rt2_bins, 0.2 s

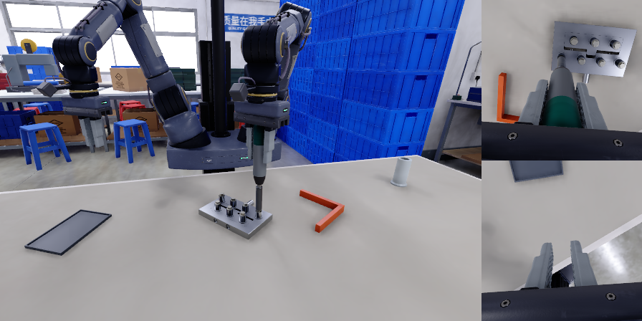R 332 -400 174, 0 -1 -100, -50 -87 1, 20. L 551 -3 181, 0 0 -100, -78 -63 0, 31. Base. Camera 1046 -164 369, -91 22 -36, 23 97 0

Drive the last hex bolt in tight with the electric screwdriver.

0 128 128 128 128 128 128 210 128 128 128 128 128 128 255 128 128 128
